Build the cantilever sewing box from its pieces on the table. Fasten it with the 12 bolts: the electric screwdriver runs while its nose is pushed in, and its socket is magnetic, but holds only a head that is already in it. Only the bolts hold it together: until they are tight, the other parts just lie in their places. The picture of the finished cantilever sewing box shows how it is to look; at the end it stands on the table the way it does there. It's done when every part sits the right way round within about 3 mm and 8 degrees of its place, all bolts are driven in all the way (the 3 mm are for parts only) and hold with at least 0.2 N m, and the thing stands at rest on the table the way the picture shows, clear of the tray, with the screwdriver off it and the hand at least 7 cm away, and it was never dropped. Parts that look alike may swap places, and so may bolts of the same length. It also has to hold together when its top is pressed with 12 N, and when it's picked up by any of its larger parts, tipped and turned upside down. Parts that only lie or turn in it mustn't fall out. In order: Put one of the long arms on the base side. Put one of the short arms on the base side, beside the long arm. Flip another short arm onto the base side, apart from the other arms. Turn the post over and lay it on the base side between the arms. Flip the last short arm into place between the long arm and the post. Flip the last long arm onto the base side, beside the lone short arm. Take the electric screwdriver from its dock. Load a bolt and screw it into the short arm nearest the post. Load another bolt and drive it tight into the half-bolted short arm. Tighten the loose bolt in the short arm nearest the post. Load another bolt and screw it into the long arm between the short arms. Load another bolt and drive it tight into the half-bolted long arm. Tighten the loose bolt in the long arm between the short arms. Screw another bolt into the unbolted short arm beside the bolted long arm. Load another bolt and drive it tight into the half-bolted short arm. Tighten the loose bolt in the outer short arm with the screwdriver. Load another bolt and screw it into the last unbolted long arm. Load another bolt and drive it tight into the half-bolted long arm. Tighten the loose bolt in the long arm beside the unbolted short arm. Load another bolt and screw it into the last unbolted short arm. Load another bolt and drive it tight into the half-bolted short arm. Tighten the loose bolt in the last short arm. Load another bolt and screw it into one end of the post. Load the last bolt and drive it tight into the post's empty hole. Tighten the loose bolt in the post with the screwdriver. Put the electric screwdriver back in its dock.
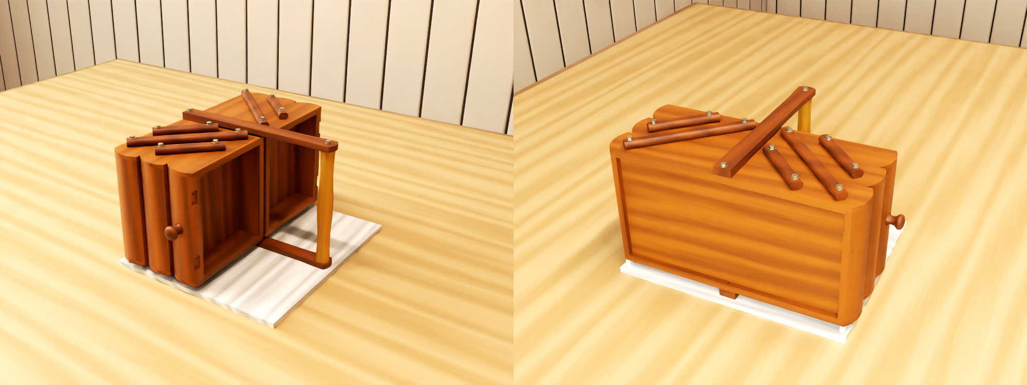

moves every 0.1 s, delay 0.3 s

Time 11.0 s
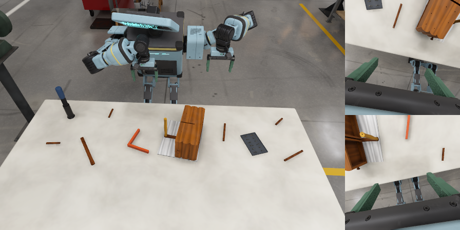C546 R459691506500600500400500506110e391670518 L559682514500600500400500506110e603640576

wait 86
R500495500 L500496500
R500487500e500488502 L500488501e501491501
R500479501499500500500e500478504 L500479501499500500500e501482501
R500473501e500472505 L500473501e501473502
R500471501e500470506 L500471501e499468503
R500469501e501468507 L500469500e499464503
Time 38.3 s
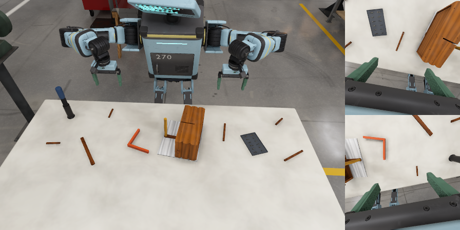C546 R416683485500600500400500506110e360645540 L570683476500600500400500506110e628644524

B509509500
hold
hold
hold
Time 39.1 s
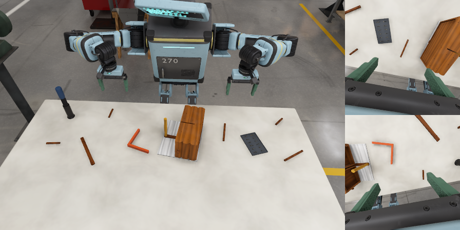C546 R423683476500600500400500506110e369645529 L578683467501600500400501506110e638644513

hold
hold
hold
hold
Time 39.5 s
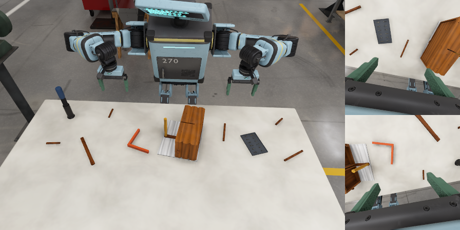C546 R424683476500600500400500506110e370645529 L578683467500600500400500506110e638644513

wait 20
L500500501
L499501504
L498511507500501500497
L498528509
L498543510500502500487
L498550510500503500500
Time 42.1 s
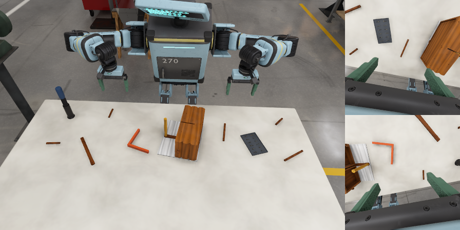C546 R424683476500600500400500506110e370645528 L578684468500600499400500506110e638644513

L498551510500504500482
L497551510500504500500e503514503
L498551510500504500481
L498550510500504500500
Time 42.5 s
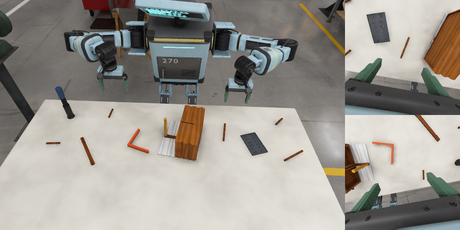C546 R424683476500600500400500506110e370645528 L577703472501600500400501510087e641650515

L498551510500505501492
L498550509500505501500
L498549509500504500500e497515495
L498546508
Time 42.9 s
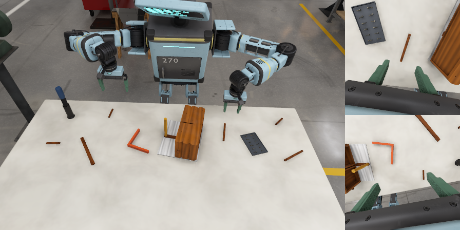C546 R424683476500600500400500506110e370644529 L576725476501600500401501516055e641657516

L499538506499502500500
L499529503
L500519502
L500508501
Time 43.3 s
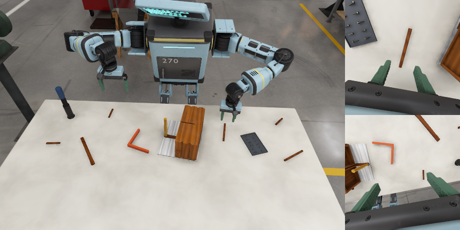C546 R424683476500600500400500506110e370645528 L575745480501600500402501521054e640665514

hold
hold
hold
hold
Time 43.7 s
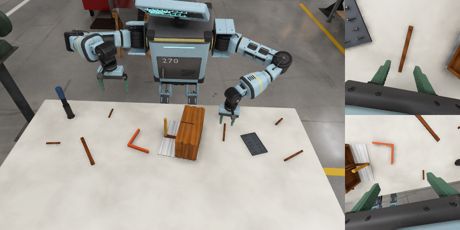C546 R424683476500600500400500506110e370645529 L575752481500600499402501522054e639668513

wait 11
L500502499500500500496
L499508496
L497514492500500500496
L497517490501500500496
L497518491e492505489
L498517493500500500496
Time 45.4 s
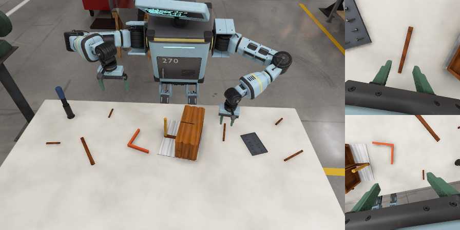C546 R424683476500600500400500506110e370644529 L575753480500600499402501522050e639669512

L499515496
L500512498499500500496
L500510499
L500505500500500500496
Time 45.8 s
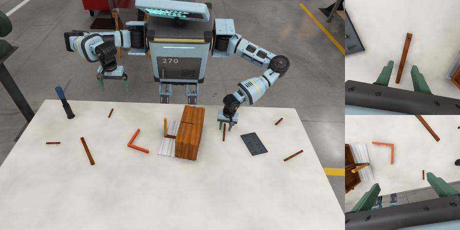C546 R424683476500600500400500506110e370645528 L574761476500600500403500522042e635671508

hold
L500500500500500500496
hold
L500500500500500500496
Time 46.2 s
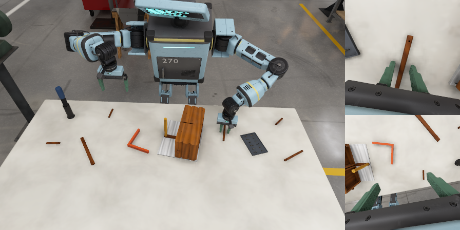C546 R424683476500600500400500506110e370645528 L574765476500600500403501522034e634674507

hold
L500500500500500500496
hold
L500500500500500500496
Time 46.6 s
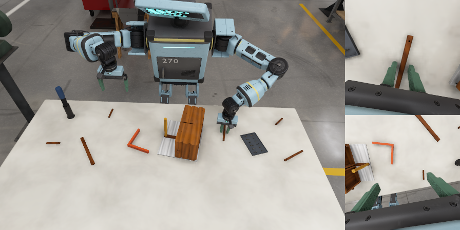C546 R424683476500600500400500506110e370645528 L574765476500600500403501522026e634674507

hold
L500500500500500500496
hold
L500500500500500500496
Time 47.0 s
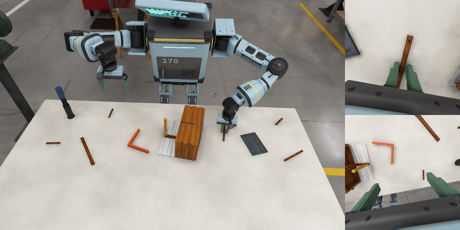C546 R424683476500600500400500506110e370645528 L574765476500600500403501522018e634674507

hold
L500500500500500500497
hold
hold
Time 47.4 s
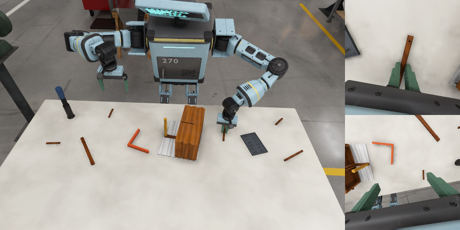C546 R424683476500600500400500506110e370645528 L574765476500600500403501522011e634674507

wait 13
L500496500
L500488500
L500477500500501500500
L498468501500504500500
L496461500500507500500e505482503
L494456499500510500500
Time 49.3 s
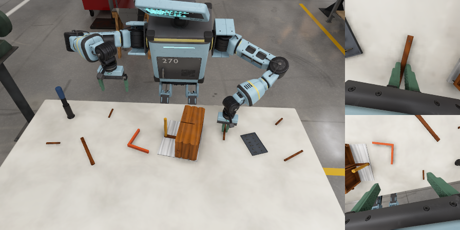C546 R424683476500600500400500506110e370645528 L574762476500600500403500523011e635673507

L491454499500512500500
L487454500501514500500
L482456499501515500500e493481489
L476458498500516500500
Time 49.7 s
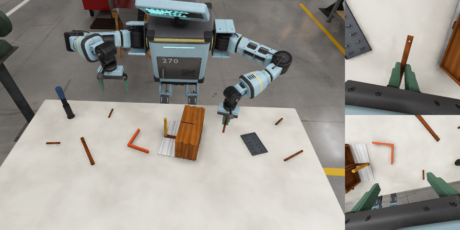C546 R424683476500600500400500506110e370645528 L572744476500600499406501534011e637666509

L471462497500517500500
L466467497500518500500
L462473497500517500500
L458478497500516500500e466485470
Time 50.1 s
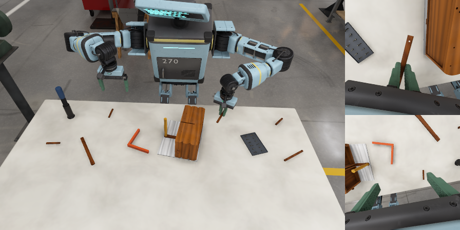C546 R424683476500600500400500506110e370645528 L563725475500600499416500555011e634658505

L455484496500515500500
L452492497500514500500
L455501497500512500500
L463514498501510500500
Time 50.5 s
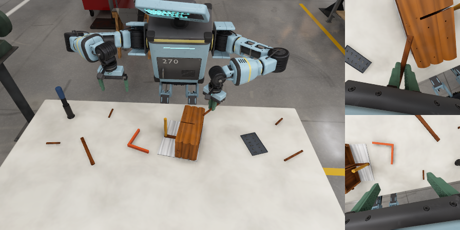C546 R424683476500600500400500506110e370645528 L546714474500600499433501574011e623652494

L475521499500507501500
L488522500e488509494
L496517501
L499508501500500500500
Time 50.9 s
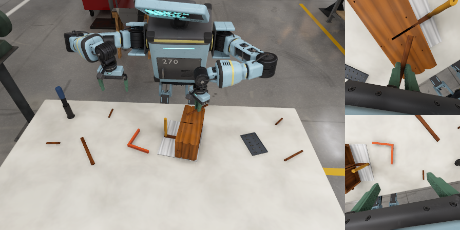C546 R424683476500600500400500506110e370645528 L528716473501600500446500584011e606652483

hold
hold
hold
hold
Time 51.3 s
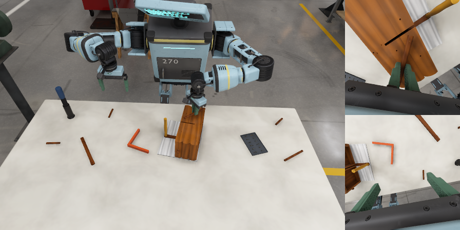C546 R424683476500600500400500506110e370645528 L526722473500600500448500585011e602655481

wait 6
L500501500
L499502502
L499503504
L498503504
L498503504
L499504503
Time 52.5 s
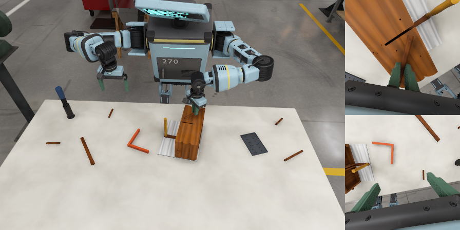C546 R424683476500600500400500506110e370645528 L526722474500600500448500585011e602655481

L499505502
L499505501
L500505501
L500504500
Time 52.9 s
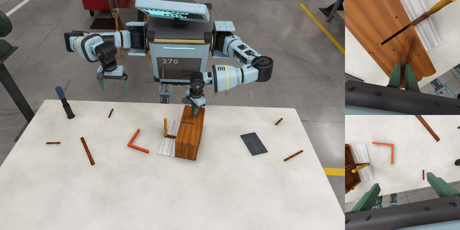C546 R424683476500600500400500506110e370645528 L526724475500600500448500585011e601656481

L500503500
L500502500
L500502500
L500502500
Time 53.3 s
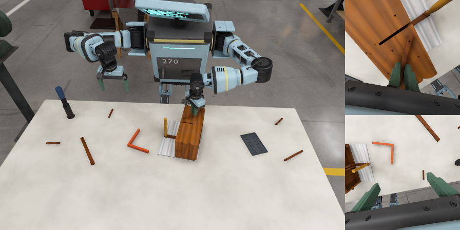C546 R424683476500600500400500506110e370645528 L525726475500600500448500585011e601657480

L500502500
L500502500
L500500500
hold
